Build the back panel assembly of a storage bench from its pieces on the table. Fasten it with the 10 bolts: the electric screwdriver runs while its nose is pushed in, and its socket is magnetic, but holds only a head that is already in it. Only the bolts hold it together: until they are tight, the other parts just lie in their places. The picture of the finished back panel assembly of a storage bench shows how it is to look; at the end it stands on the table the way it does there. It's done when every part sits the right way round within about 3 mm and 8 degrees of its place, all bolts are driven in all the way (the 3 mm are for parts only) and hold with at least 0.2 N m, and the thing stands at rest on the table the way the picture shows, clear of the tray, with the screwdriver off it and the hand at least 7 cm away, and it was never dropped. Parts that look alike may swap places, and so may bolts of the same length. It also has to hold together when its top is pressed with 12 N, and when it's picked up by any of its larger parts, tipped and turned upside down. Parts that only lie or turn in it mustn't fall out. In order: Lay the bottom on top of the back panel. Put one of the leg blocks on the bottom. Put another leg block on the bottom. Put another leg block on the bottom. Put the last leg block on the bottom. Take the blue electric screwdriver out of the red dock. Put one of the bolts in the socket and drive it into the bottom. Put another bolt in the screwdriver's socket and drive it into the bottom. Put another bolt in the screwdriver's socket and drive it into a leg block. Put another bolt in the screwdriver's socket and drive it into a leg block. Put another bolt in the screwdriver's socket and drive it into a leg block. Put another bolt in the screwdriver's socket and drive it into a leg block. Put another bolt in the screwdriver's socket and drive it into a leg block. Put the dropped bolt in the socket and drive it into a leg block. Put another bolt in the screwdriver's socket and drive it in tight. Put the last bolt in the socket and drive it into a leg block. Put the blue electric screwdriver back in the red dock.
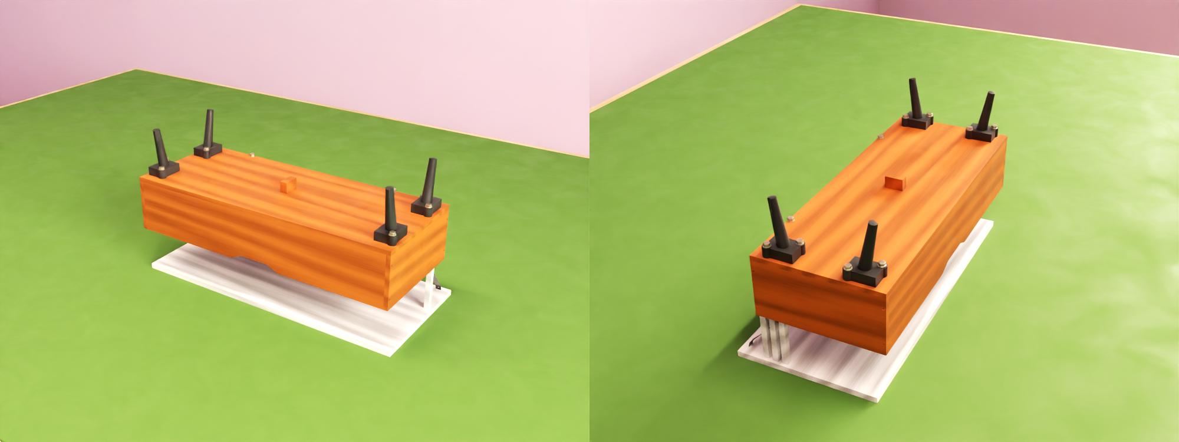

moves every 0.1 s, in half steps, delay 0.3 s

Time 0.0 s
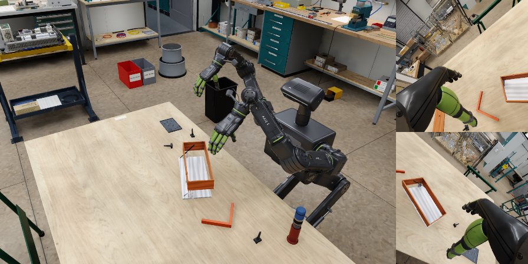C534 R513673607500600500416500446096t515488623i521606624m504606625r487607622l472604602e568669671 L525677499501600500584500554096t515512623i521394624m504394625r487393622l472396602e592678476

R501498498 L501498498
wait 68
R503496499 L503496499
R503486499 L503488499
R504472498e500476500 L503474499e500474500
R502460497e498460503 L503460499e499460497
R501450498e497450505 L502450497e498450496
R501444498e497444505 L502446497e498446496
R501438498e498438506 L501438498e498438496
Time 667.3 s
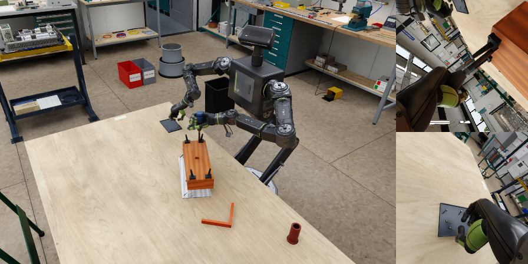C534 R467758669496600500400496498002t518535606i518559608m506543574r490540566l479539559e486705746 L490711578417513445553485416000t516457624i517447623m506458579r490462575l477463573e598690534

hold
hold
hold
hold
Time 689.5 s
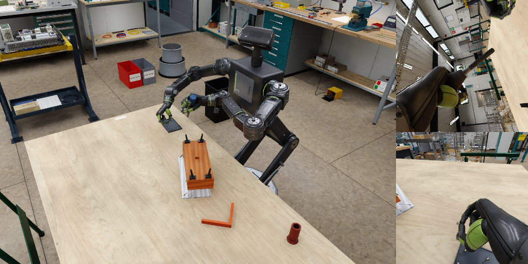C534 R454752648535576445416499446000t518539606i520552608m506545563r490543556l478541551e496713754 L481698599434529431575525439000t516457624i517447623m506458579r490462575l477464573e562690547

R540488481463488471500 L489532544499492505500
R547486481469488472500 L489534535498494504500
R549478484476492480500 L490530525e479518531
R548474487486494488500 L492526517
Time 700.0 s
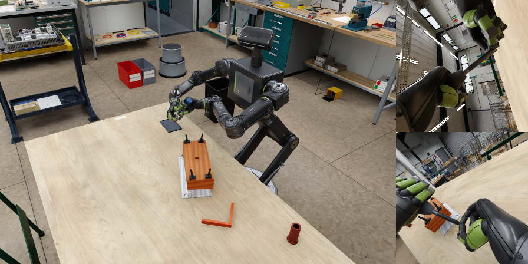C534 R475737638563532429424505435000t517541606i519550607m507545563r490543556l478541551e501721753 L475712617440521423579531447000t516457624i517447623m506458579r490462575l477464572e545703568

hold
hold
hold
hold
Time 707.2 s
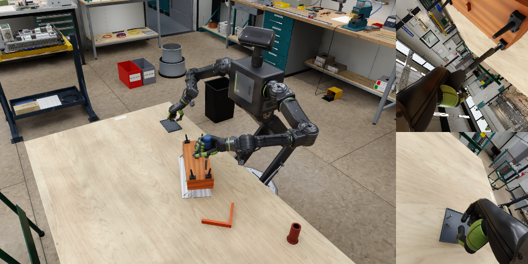C534 R465758665497600500402497479001t518535606i518559608m507543574r490540566l478539559e492715748 L498700508417512445553485416000t516457624i517447623m506458578r490462575l477463572e622690535

L502500503
hold
hold
hold
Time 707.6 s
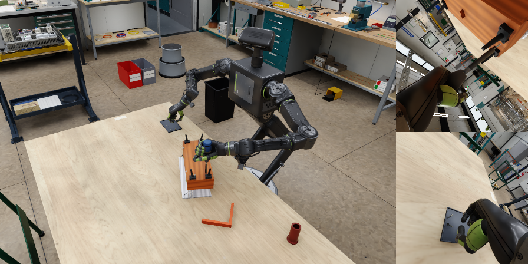C534 R465758665497600500402497479001t518535606i518559608m507543574r490540566l478539559e492715748 L498705508417512445553485416000t516457624i517447623m506458578r490462575l477463572e622692535

hold
hold
Lt501486495
hold
hold
hold
hold
hold
hold
hold
hold
hold
hold
hold
hold
Lt502486494
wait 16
L503498501
L504498500
L505498501e502510503
L504498502
hold
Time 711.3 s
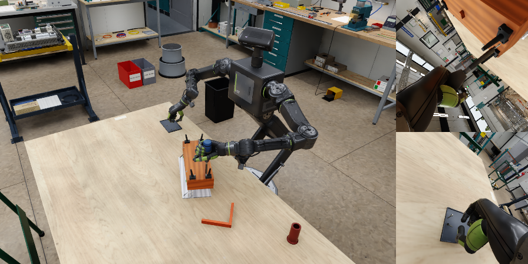C534 R465758665497600500402497479001t518535606i518559608m507543574r490540566l478539559e492715748 L498705508417512446553485416000t515457624i517447623m506458578r490462575l477463572e622692535

L501498502
L502500503
hold
L501500502
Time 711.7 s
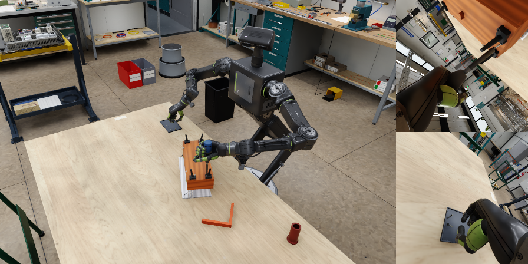C534 R465758665497600500402497479001t518535606i518559608m507543574r490540566l478539559e492715748 L499705508417512446553485416000t515457624i517447623m506458578r490462575l477463572e622693535

L501500502
hold
hold
hold
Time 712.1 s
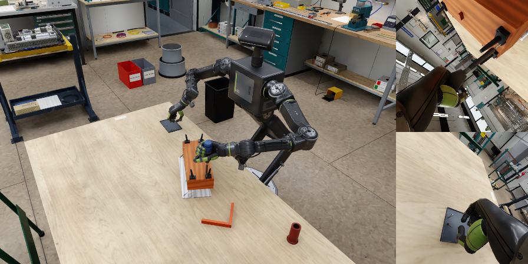C534 R465758665497600500402497479001t518535606i518559608m507543574r490540566l478539559e492715748 L499706508417512445553485416000t515457624i517447623m506458578r490462575l477463572e622694536

hold
hold
hold
hold
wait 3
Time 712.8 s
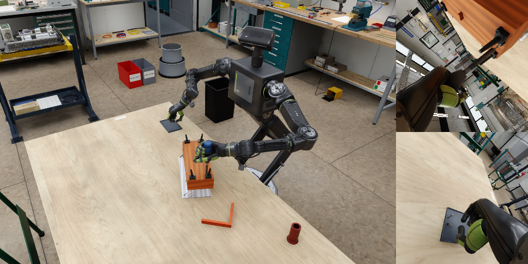C534 R465758665497600500402497479001t518535606i518559608m507543574r490540566l478539559e492715748 L499706508417512446553485416000t515457624i517447623m506458578r490462575l477463572e622694536

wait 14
Lt503486495
hold
hold
hold
hold
L501496502
L503492501
hold
L501492502t502486495
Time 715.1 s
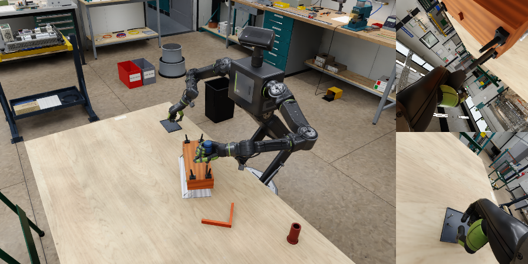C534 R465758665497600500402497479001t518535606i518559608m507543574r490540566l478539559e492715748 L499706508417512446553485416000t516457624i517447623m506458578r490462575l477463572e622694536

hold
hold
L501498502
L501500502
L502500503
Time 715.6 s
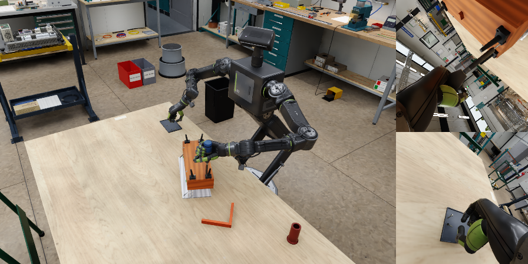C534 R465758665497600500402497479001t518535606i518559608m507543574r490540566l478539559e492715748 L499706508417512446553485416000t516457624i517447623m506458578r490462575l477463572e622694536

L502500503
L501500502
hold
hold
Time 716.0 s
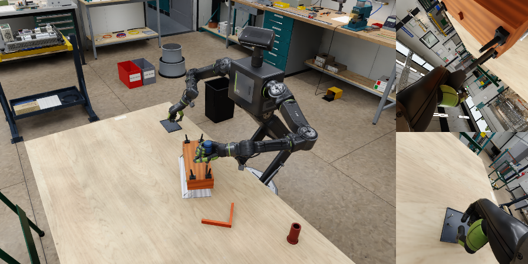C534 R465758665497600500402497479001t518535606i518559608m507543574r490540566l478539559e492715748 L499706508417512446553485416000t516457624i517447623m506458578r490462575l477463572e622694536

hold
hold
hold
hold
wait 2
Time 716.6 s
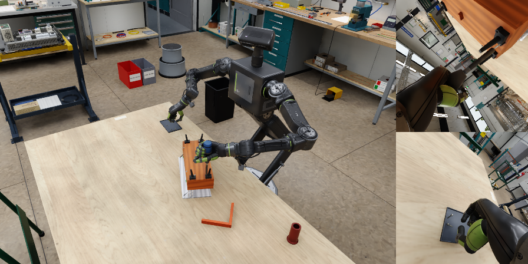C534 R465758665497600500402497479001t518535606i518559608m507543574r490540566l478539559e492715748 L499706508417513446553485416000t516457624i517447623m506458578r490462575l477463572e622694536

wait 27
Lt501486494
hold
hold
hold
hold
Lt502487495
L501498502
L503494501
L504492502
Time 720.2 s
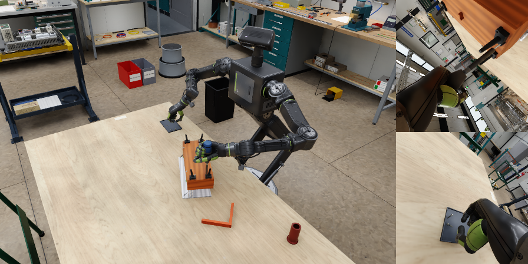C534 R465758665497600500402497479001t518535606i518559608m507543574r490540566l478539559e492715748 L499706508417513446553485416000t515457624i517447623m506458578r490462575l477463572e622694536

hold
R501498502 L501492502
L501492502
hold
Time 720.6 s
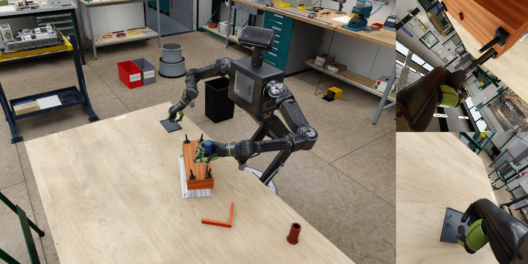C534 R465758665497600500402497479001t518535606i518559608m507543574r490540566l478539559e492715748 L499706508417513446553485416000t515457624i517447623m506458578r490462575l477463572e622694536

L501498502
L501500502
L501502502
hold
hold
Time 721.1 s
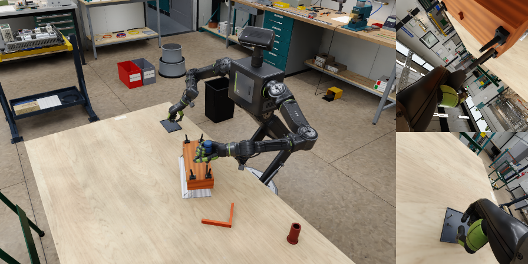C534 R464758665497600500402497479001t518535606i518559608m507543574r490540566l478539559e492715748 L499706508417512446553485416000t515457624i517447623m506458578r490462575l477463572e622694536

hold
hold
hold
L501500502
hold
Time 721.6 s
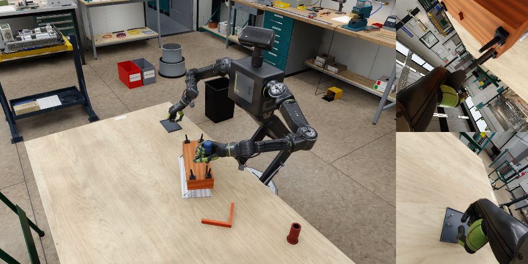C534 R464758665497600500402497479001t518535606i518559608m507543574r490540566l478539559e492715748 L499706508417513446553485416000t515457624i517447623m506458578r490462575l477463572e622694536

hold
hold
hold
hold
hold
hold
hold
hold
hold
Lt503486495
hold
hold
hold
hold
hold
hold
hold
hold
hold
hold
hold
Lt502486495
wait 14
L499494503
L499490503
hold
hold
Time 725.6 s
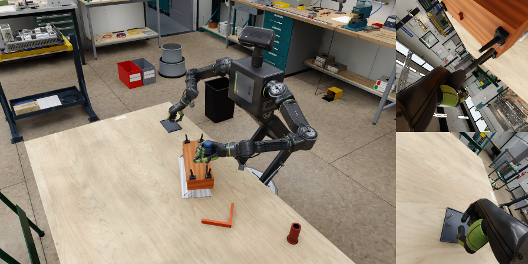C534 R464758665497600500402497479001t518535606i518559608m507543574r490540566l478539559e492715748 L499706508417513446553485416000t516457624i517447623m506458578r490462575l477463572e622694536

hold
hold
L501498502
L501500502
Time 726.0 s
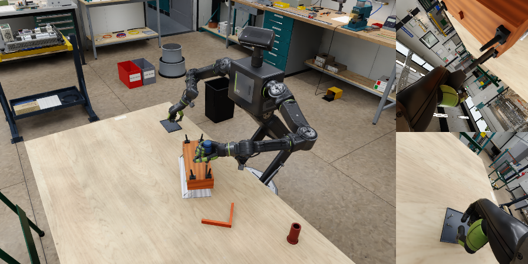C534 R464758665497600500402497479001t518535606i518559608m507543574r490540566l478539559e492715748 L498706508417512446553485416000t516457624i517447623m506458578r490462575l477463572e622694535

L501500502
L501500502
hold
hold
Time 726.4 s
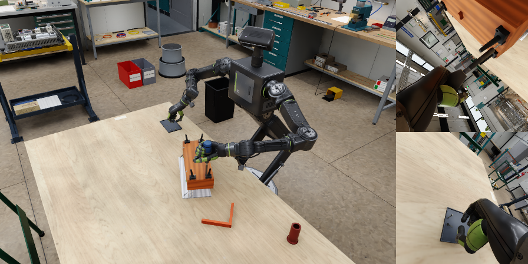C534 R464758665497600500402497479001t518535606i518559608m507543574r490540566l478539559e492715748 L498706508417512446553485416000t516457624i517447623m506458578r490462575l477463572e622694536

hold
hold
hold
hold
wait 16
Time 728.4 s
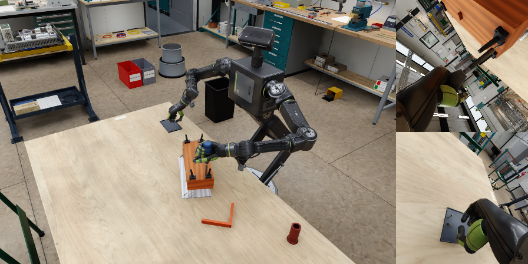C534 R464758665497600500402497479001t518535606i518559608m507543574r490540566l478539559e492715748 L498707508417512446553485416000t516457624i517447623m506458578r490462575l477463572e622694536

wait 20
L502498503
L504500502
L503502501
L501504502
L501506502
L501504502
L502502503
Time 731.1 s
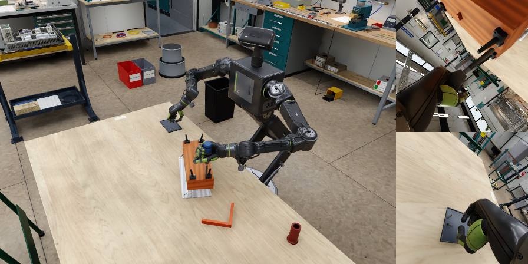C534 R465758665497600500402497479001t518535606i518559608m507543574r490540566l478539559e492715748 L499707508417512446553485416000t516457624i517447623m506458578r490462575l477463572e622695536

L502502503
L501504502e499512503
hold
L501506502
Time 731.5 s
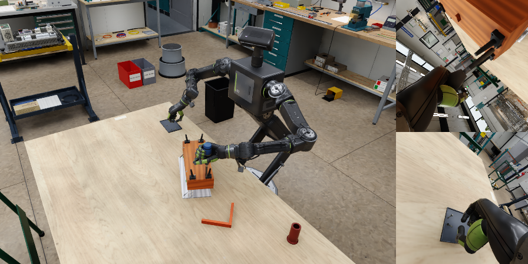C534 R465758665497600500402497479001t518535606i518559608m507543574r490540566l478539559e492715748 L499709508417512446553485416000t516457624i517447623m506458578r490462575l477463572e622696536

hold
L502506503
hold
hold
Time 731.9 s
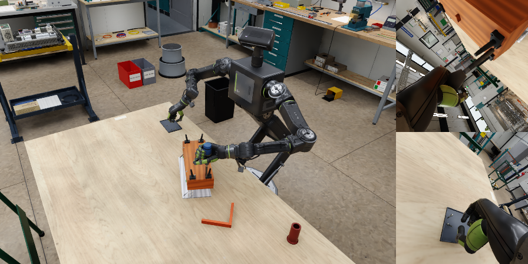C534 R465758665497600500402497479001t518535606i518559608m507543574r490540566l478539559e492715748 L499709508417512445553485416000t516457624i517447623m506458578r490462575l477463572e622697536

hold
L500506504
hold
hold
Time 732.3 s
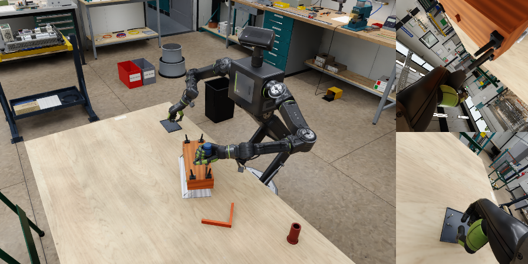C534 R464758665497600500402497479001t518535606i518559608m507543574r490540566l478539559e492715748 L499709508417513445553485416000t516457624i517447623m506458578r490462575l477464572e622697536

hold
hold
hold
L501504502
